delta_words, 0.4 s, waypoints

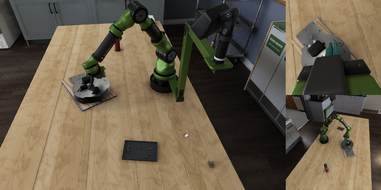R -247 664 931, -4 74 68, 100 0 6, 6. Camera 765, 0 65 76, 100 0 0

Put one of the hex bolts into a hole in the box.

R left 5 up 1 away 8 tipnear 10 cw 13 close 6
